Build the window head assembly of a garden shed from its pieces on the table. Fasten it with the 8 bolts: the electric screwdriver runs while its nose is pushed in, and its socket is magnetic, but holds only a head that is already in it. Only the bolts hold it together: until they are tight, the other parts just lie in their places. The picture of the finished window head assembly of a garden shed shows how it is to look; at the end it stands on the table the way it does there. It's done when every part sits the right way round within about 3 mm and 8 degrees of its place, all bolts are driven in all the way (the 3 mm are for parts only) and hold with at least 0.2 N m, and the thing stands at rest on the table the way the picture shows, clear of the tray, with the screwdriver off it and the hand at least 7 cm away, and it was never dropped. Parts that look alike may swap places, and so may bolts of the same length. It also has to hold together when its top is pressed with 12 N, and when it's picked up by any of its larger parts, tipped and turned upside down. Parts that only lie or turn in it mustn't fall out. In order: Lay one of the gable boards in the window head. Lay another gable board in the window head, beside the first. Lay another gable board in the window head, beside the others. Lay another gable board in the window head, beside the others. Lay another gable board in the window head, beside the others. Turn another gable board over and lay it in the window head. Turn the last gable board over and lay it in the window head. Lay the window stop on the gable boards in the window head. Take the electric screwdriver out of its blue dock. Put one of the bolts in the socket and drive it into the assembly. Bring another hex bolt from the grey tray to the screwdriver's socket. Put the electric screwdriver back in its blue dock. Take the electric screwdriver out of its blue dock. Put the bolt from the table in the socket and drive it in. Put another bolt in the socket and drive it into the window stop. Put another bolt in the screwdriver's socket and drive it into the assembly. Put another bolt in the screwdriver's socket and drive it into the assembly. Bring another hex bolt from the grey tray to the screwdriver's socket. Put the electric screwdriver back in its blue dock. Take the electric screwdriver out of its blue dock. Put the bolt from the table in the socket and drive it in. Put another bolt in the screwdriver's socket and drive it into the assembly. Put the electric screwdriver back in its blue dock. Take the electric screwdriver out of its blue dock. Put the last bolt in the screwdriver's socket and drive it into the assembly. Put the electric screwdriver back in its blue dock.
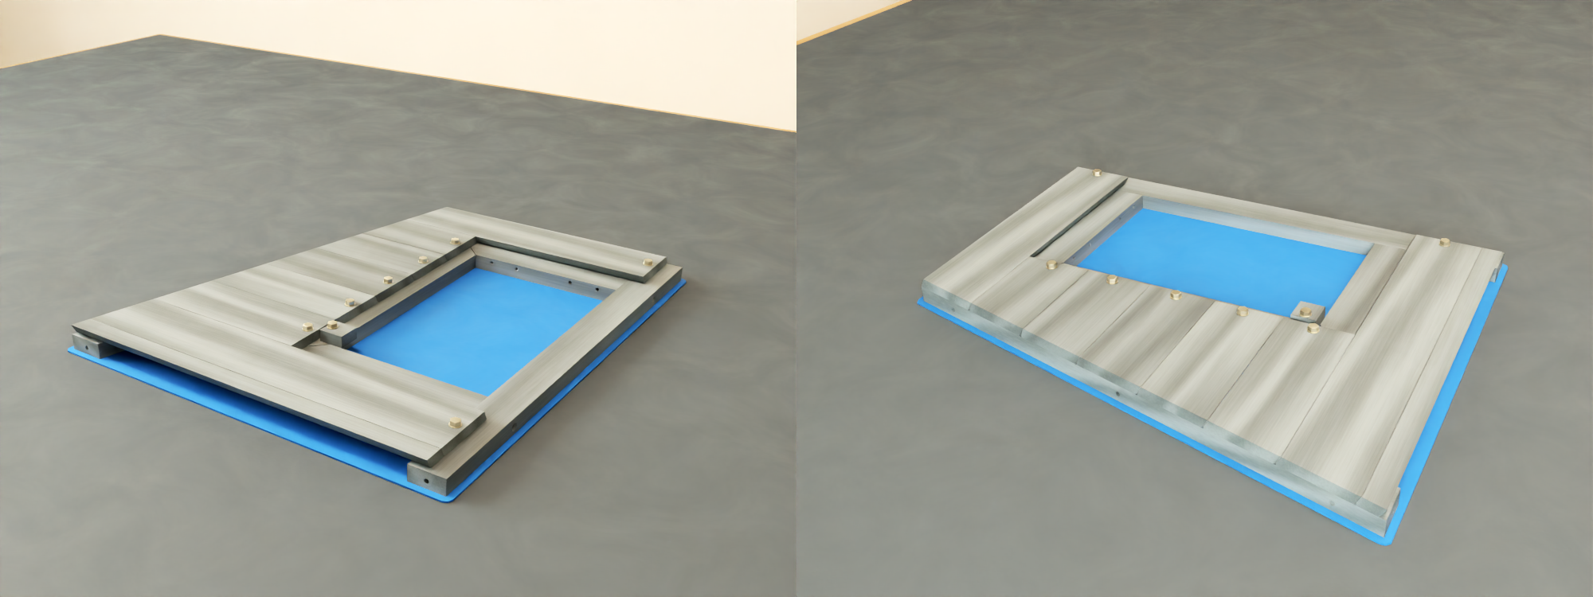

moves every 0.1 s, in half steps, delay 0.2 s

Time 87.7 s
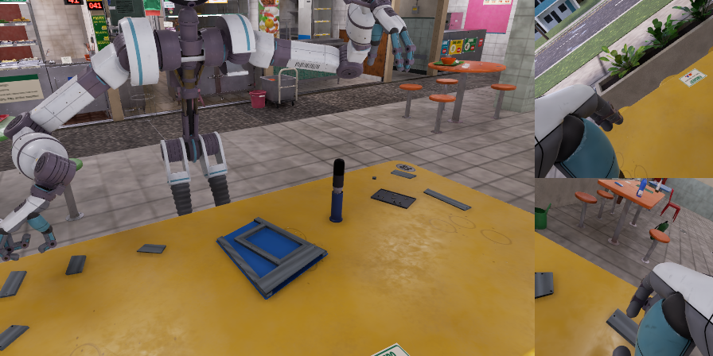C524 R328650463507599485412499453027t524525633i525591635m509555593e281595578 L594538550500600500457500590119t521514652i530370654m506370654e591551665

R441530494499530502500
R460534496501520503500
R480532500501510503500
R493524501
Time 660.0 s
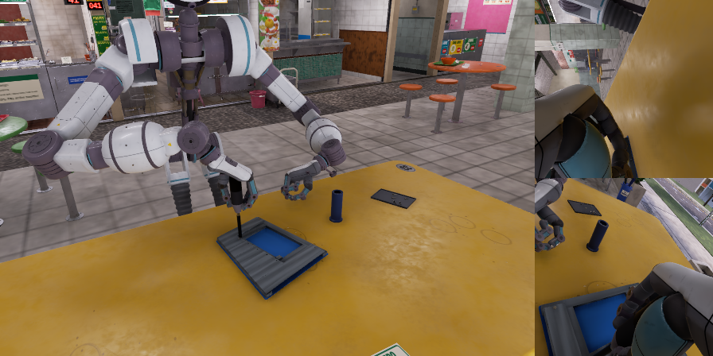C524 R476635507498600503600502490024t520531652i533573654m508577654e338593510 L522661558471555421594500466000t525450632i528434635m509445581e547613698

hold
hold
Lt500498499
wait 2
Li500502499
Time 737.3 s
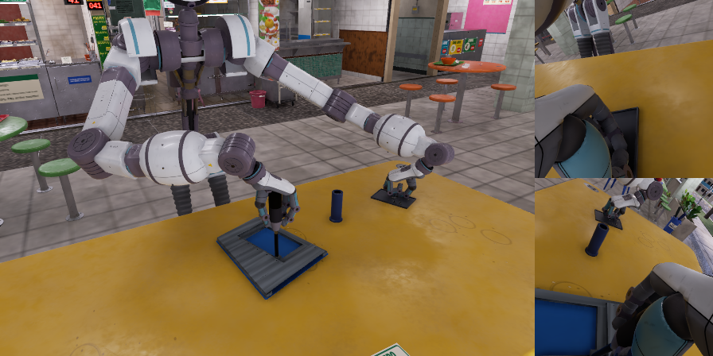C524 R505635480497600500594503533024t520531652i534572654m509577654e377589500 L629673580502599513595502469000t524450632i528434634m509444579e576590633

L475464497489500504500m500501501
L454462494481500507500
L435466492473500510500m500501501
L424468488470500512500m500500501e499504592
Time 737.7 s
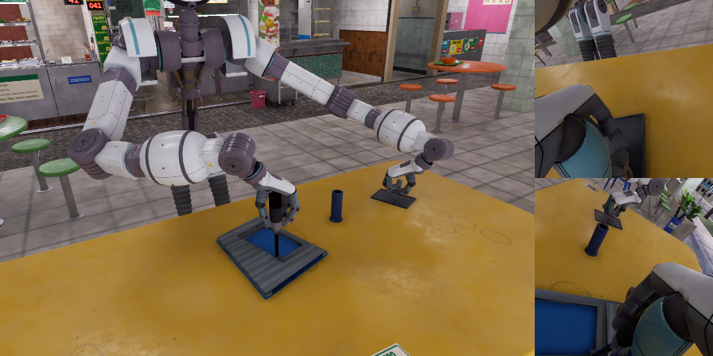C524 R505635480497600500594503533024t520531652i534572654m509577654e377589500 L623666578500600506595501469000t524450632i528434635m509445580e578589643

L414472486470500512500
L410472484470500512500
L408470485473500511500
L405468486474500512500
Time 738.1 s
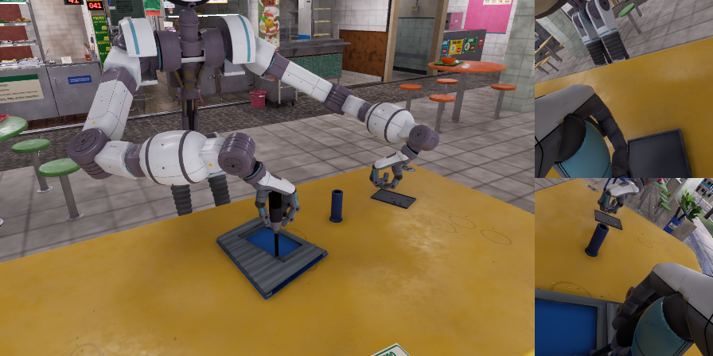C524 R505635480497600500594503533024t520531652i534572654m509577654e377589500 L608660575495599487595501468000t524450632i528434635m509445581e577590662

L400472486474502512500t501498499
L402476487473502511500
L405480486473500511500e483502556
L405486486474500512500
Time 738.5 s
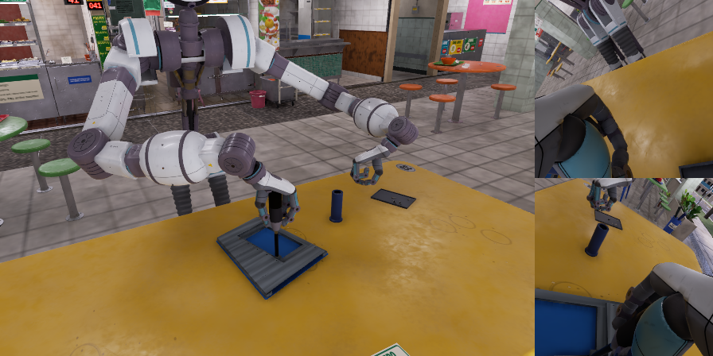C524 R505635480497600500594503533024t520531652i534572654m509577654e377589500 L587654570489594469595500467000t524450632i528434635m509445581e575590676

L407492487474500512500
L406502489473500511500
Rt505530491 L404508488471502511500t500498499
L404516488473502511500
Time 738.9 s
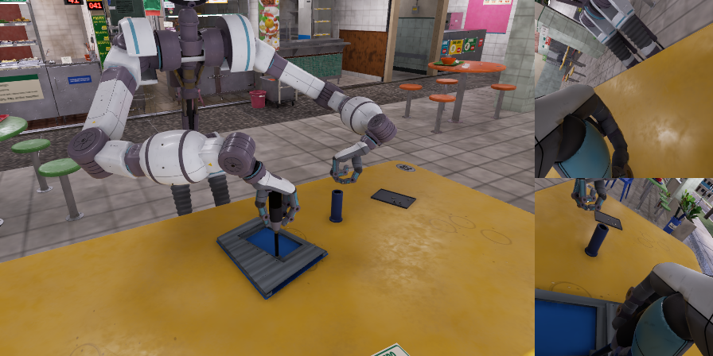C524 R505635480497600500594503533023t520531652i534572654m509577654e377589501 L564651566482585450595501468000t525450632i528434635m509445581e569593687

L405524486473500510500
L408532485473500510500
L408538483473500510500e442556524
L415534484473500510500
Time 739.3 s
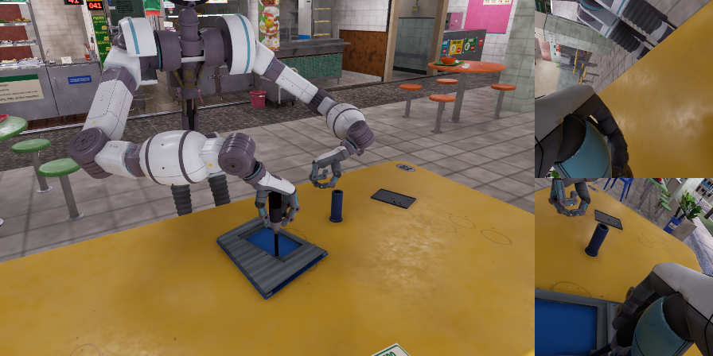C524 R505635480497600500594503533024t520531652i534572654m509577654e377589501 L543655562476572435594501467000t524450632i528434635m509445581e559603693

L425526489476500509500
L442516492480500506500
L456510495485500504500
Ri496485494 L471504495
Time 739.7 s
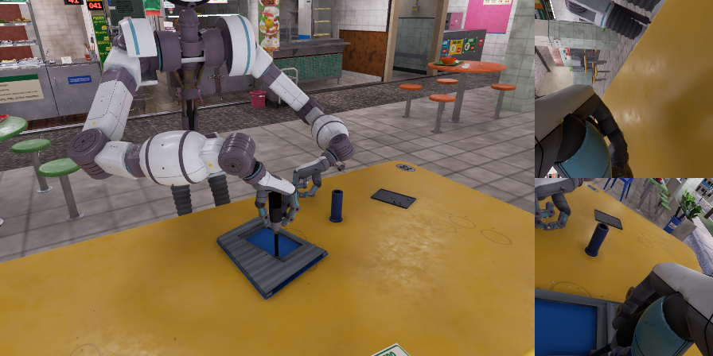C524 R505635480497600499594503533024t520531652i534572654m509577654e377589500 L528660559473559424594500466000t524450632i528434635m509445581e547613697

L486500498497500501500
L494500499
Ri498485494
hold
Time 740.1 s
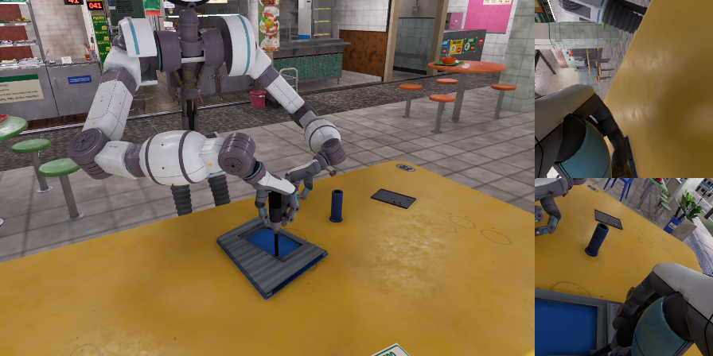C524 R505635480497600500594503533024t520531652i532572654m509577654e377589500 L522661558472555421594500467000t524450632i528434635m509445581e544615698

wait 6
Rt504530491
hold
hold
hold
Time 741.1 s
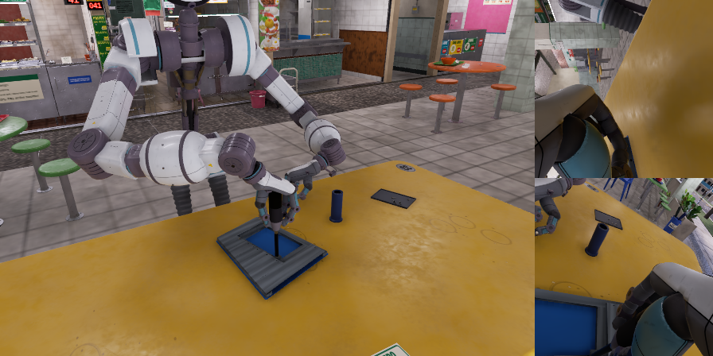C524 R505635480497600500594503533024t520531652i534572654m509577654e377589500 L522661558472555421594500466000t524450632i528434635m509445581e544615698

hold
hold
hold
hold
hold
hold
hold
hold
hold
hold
hold
hold
hold
hold
hold
Rt503530491
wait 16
R500494500
R500490500
R499476502
R500462504501498498500
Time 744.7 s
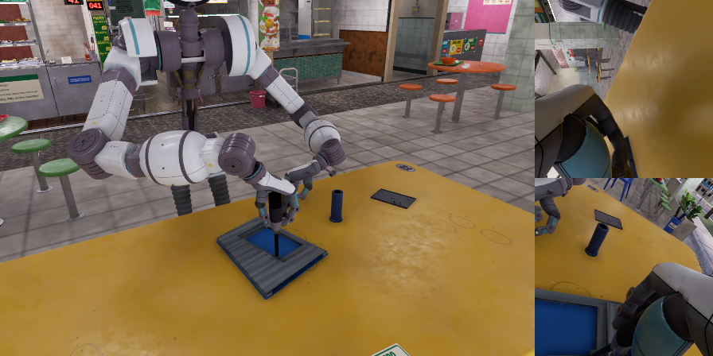C524 R505635480497600500594503533024t520531652i534572654m509577654e377589500 L522661558472555421594500466000t524450632i528434635m509445581e544616698

R500452518503488495500t504530491
R499450535505478494500
R502452552507472490500
R505454564508470488500
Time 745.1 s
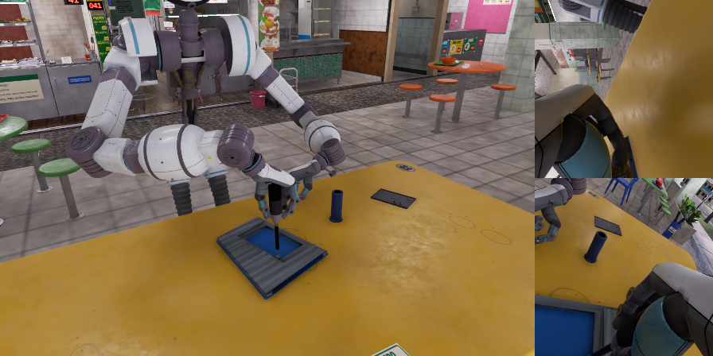C524 R505627483500600501592500539024t520531652i534572654m509577654e376587499 L522661558472555421594500466000t524450632i528434635m509445581e544616698

R507464574507470490500e507502503
R506468580507470490500
R507472583507470490500
R507478583509472491500
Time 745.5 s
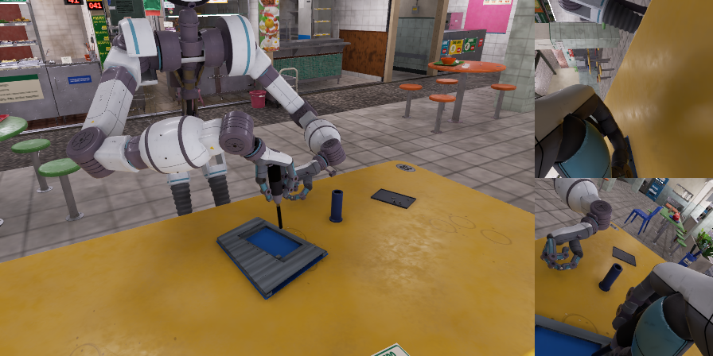C524 R507617499508599507579490560024t520531652i534572654m509577654e377588500 L522661558472555421594500466000t524450632i528434635m509445581e544615698

R507476583509472491500
R509476584508470488500
R511482585508470488500e524516509
R511488585507470490500
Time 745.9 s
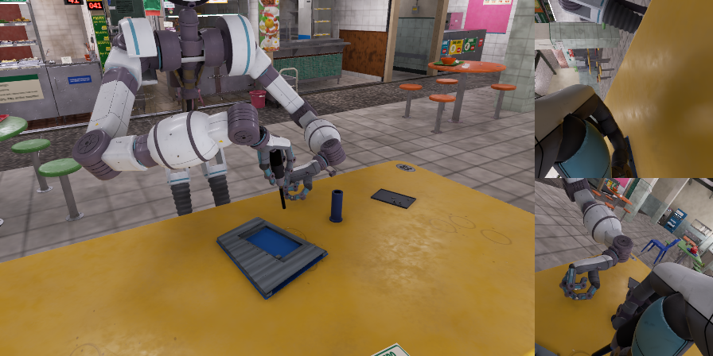C524 R509612518514598514563480575024t520531652i534572654m509577654e381592502 L522661558472555421594500466000t524450632i528434635m509445581e544615698

R511494580507470490500
R512500574510470489500
R514512564509472491500
R513526552506476492500
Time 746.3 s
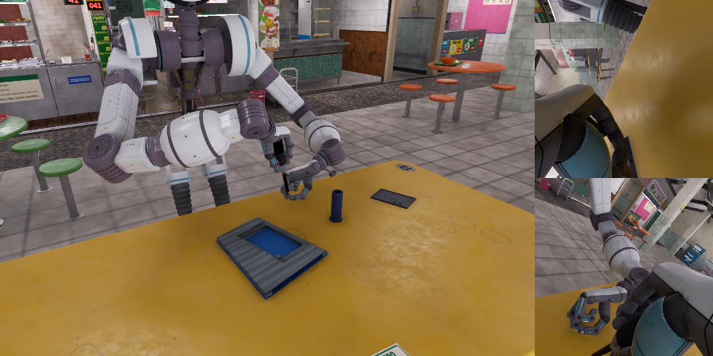C524 R511611536518596523543471586024t520531652i534572654m509577654e388597506 L522661558472555421594500466000t524450632i528434635m509445581e544615698

R509530537503484495500
R505528522
R502518510
R499512502
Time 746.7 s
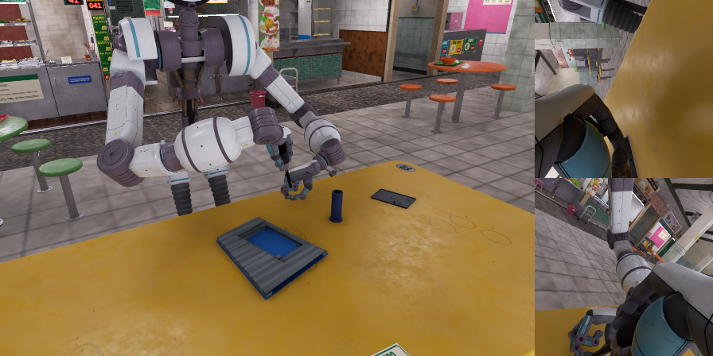C524 R514617544519594528531467589024t520531652i534572654m509577654e392602510 L522661558472555421594500466000t524450632i528434635m509445581e544615698

R500504500
R500500500
hold
hold
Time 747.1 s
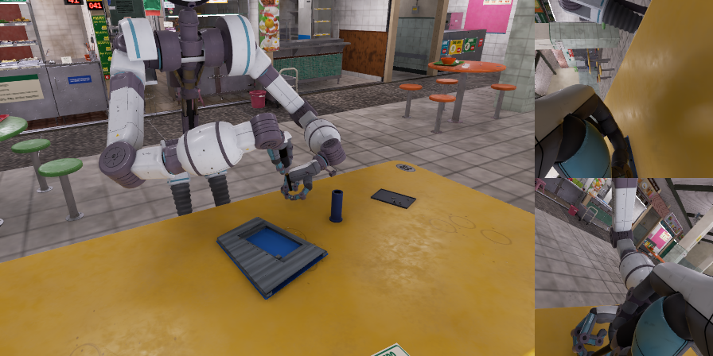C524 R514619545519594528531467589024t520531652i534572654m509577654e392602510 L522661558472555421594500466000t524450632i528434635m509445581e544615698

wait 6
R499500502
R499506506
R500516509e496504503
R502522510
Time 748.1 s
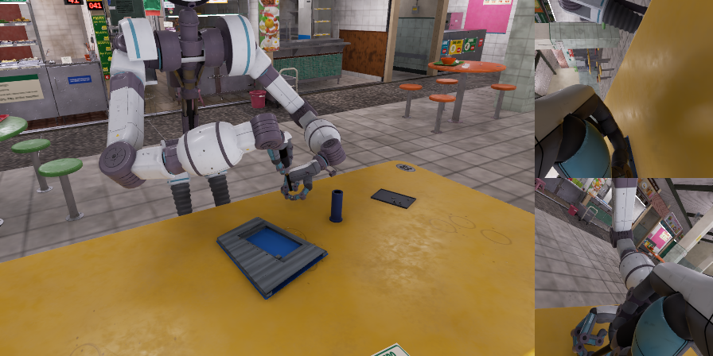C524 R514620545519594528531467589024t520531652i534572654m509577654e392603511 L522661558472555421594500466000t524450632i528434635m509445581e544615698

R504524511
R504524511
R506522507
R505516504
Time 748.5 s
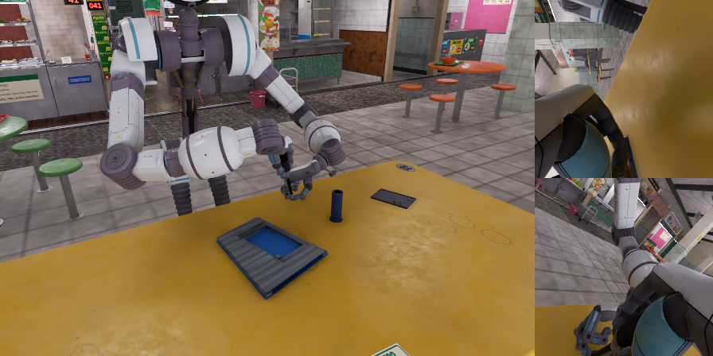C524 R514626548519594528531467589024t520531652i534572654m509577654e392605512 L522661558472555421594500466000t524450632i528434635m509445581e544615698

R502510505 L500498500
R497506505
R496506505
R497504501
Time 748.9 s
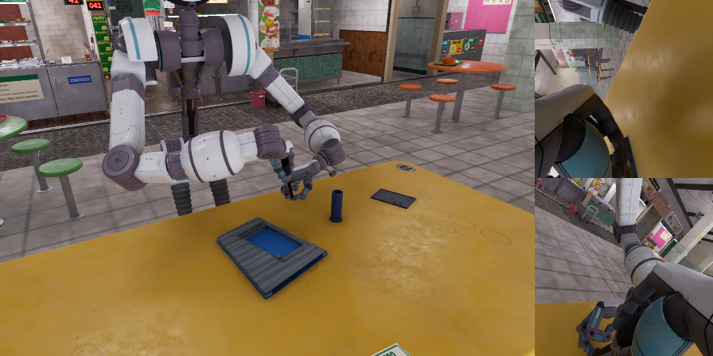C524 R515629549519594528531467589024t520531652i534572654m509577654e392606513 L522661558472555421594500466000t524450632i528434635m509445581e544615698

R499502497
R502502496
R504500497
R504500500 L500500500
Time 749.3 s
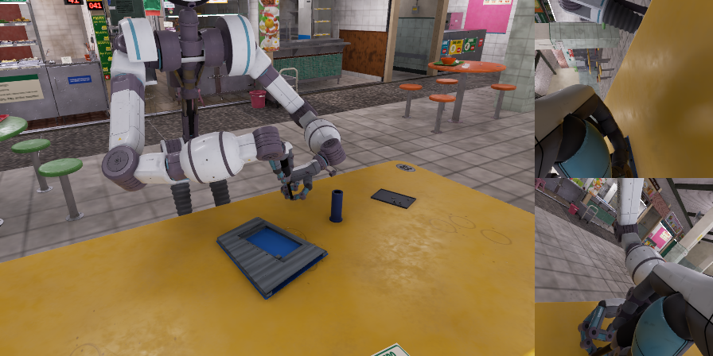C524 R515630549519594528531467589024t520531652i534572654m509577654e392607514 L522661558472555421594500466000t525450632i528434635m509445581e544615698

R506498501
R503496504 Lt500498500
R500496504
R497498505
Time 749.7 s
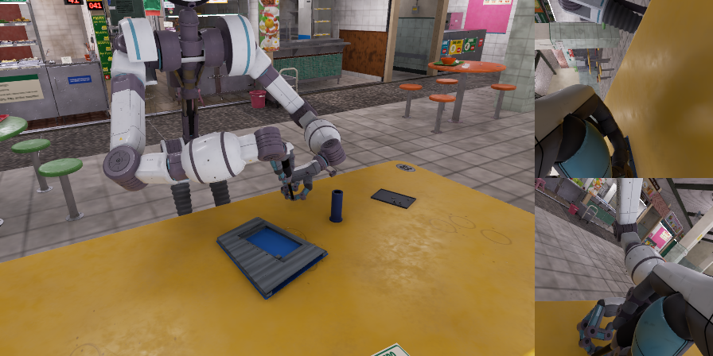C524 R516630549519594528531468589024t520531652i534572654m509577654e393607514 L522661558472555421594500466000t525450632i528434635m509445581e544615698

Li501503498
R496498503
hold
R497498501 Li500503499
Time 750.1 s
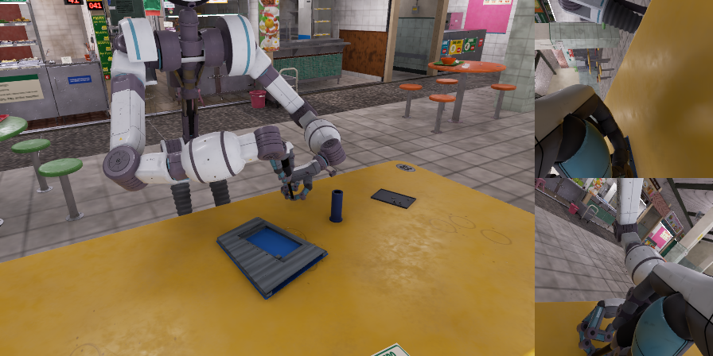C524 R515630549519594528531468589024t520531652i534572654m509577654e392607514 L522661558472555421594500466000t525450633i528434635m509445581e544615698

R496498498
hold
R499500497 L500498500
R502498496
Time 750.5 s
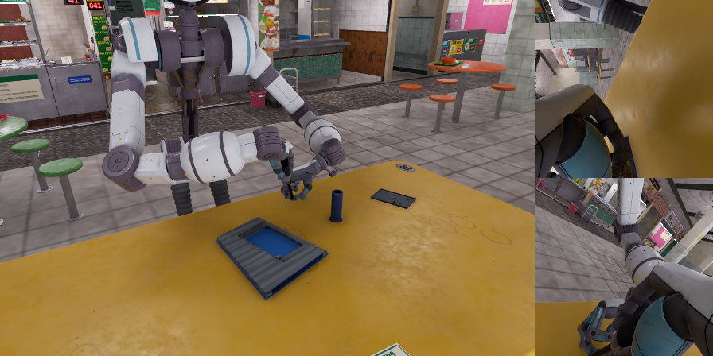C524 R515630549519594528531467589024t520531652i534572654m509577654e391607514 L522661558472555421594500466000t525450633i528434635m509445581e544615698

hold
R501498498500500500500t503530491 Li501503498
hold
R502498501
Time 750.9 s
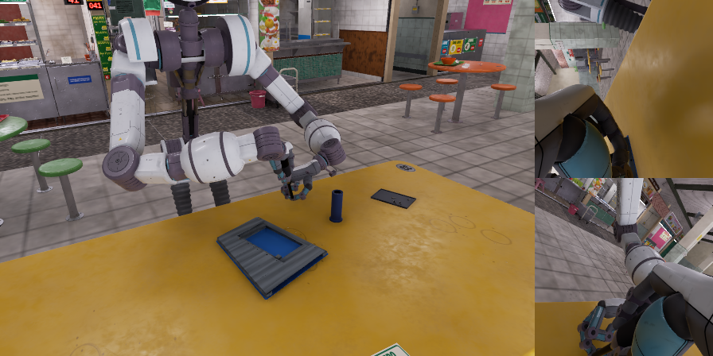C524 R515630549519594528531467589024t520531652i534572654m509577654e392607514 L522661558472555421594500466000t525450633i528434635m509445581e544615698

hold
Lt499498499
hold
R497498501
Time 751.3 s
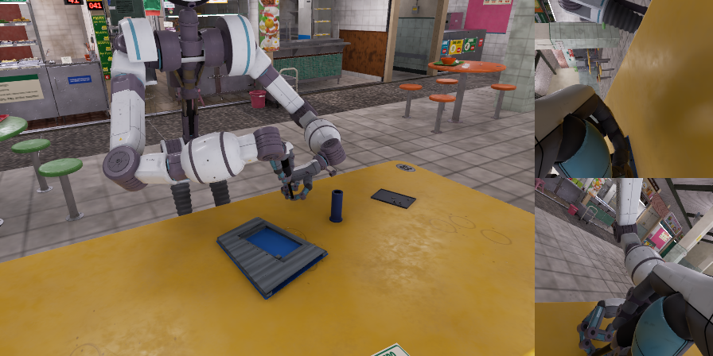C524 R515630549519594528531467589024t520531652i534572654m509577654e392607514 L522661558472555421594500466000t525450633i528434635m509445581e544615698

hold
hold
Lt500498499
hold
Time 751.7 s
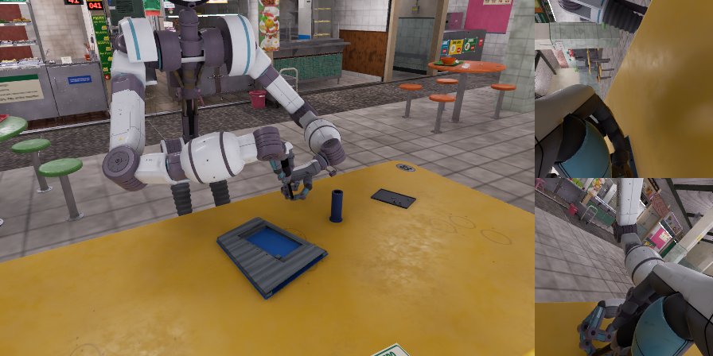C524 R515630549519594528531467589024t520531652i534572654m509577654e392607514 L522661558472555421594500466000t524450633i528434635m509445581e544615698

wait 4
R499498502i497484493
hold
R499498502501508503500
R502498501505522509500e480502500
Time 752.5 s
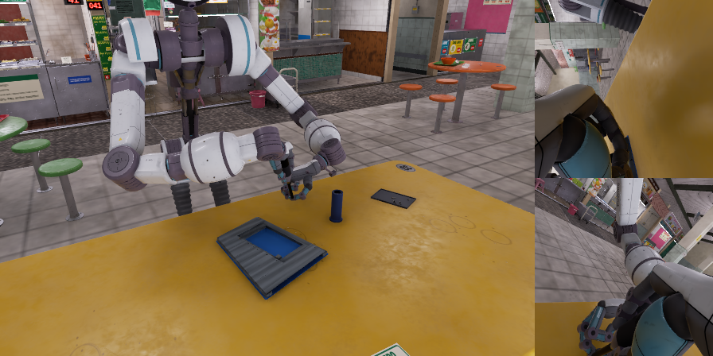C524 R515630549519594528531467589023t520531652i534572654m509577654e392607514 L522661558472555421594500466000t524450633i528434635m509445581e544615698

R502498501506532512500 Li500504498
R502498501506534512500
R502498501507534512500
R502498501507534512500t504530491
